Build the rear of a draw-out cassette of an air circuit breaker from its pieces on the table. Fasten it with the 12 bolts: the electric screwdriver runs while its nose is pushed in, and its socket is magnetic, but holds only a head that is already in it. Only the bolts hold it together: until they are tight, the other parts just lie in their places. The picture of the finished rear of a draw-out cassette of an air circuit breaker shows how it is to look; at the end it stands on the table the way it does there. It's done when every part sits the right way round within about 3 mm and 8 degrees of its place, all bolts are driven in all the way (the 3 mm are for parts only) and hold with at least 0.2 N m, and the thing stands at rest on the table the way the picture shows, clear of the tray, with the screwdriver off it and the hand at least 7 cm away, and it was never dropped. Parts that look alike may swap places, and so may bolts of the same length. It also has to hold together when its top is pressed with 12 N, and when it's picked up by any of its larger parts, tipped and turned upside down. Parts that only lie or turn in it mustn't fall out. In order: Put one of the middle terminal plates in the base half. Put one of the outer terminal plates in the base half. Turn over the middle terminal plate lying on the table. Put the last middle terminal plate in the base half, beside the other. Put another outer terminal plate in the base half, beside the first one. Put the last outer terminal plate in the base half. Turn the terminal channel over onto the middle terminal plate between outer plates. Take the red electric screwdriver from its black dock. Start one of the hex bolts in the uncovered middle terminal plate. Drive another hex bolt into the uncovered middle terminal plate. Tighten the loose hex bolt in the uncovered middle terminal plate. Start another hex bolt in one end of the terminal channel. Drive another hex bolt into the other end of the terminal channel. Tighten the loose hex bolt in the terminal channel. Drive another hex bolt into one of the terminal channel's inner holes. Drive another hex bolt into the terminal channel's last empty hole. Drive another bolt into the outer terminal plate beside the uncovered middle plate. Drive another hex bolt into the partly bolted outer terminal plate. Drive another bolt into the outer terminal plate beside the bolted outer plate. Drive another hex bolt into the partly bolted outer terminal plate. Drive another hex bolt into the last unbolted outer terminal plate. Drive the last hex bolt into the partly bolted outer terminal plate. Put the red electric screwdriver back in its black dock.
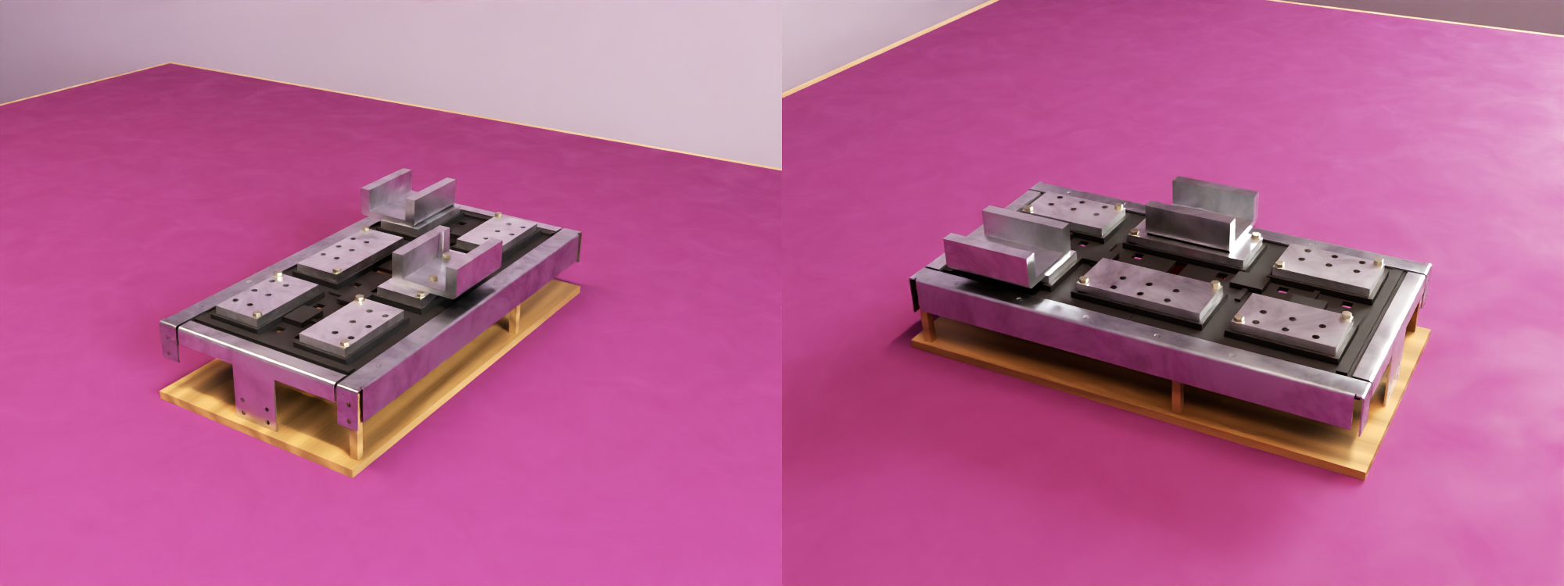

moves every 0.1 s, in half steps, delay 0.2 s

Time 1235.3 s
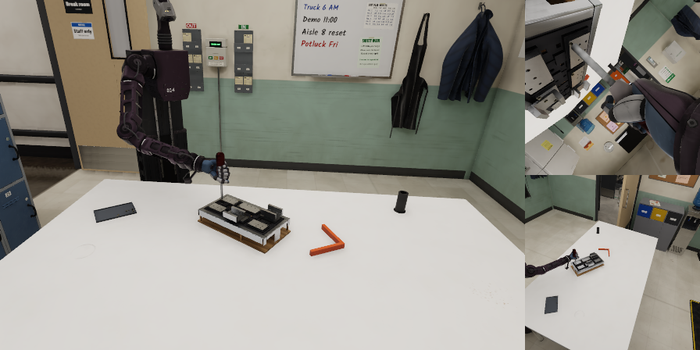C524 R469629516558508419580515558000t530553586i516529560m505528560r493524556l482524555e367601563

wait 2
R500502502
R500504502
hold
R502506501
hold
R503504503
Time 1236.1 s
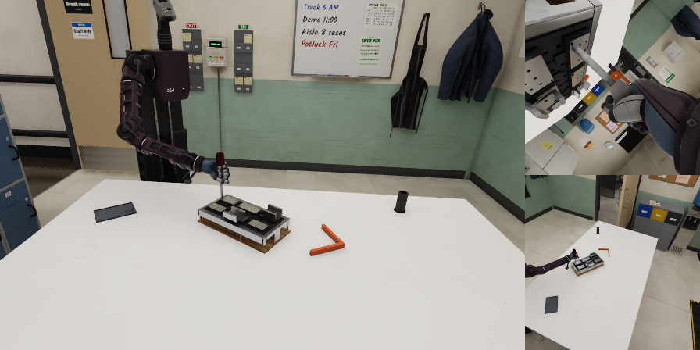C524 R469629516558508419580515559000t530553586i516529560m505528560r493524557l482524555e367601563

R501504504
Ri501509486
R499506504
R499506502
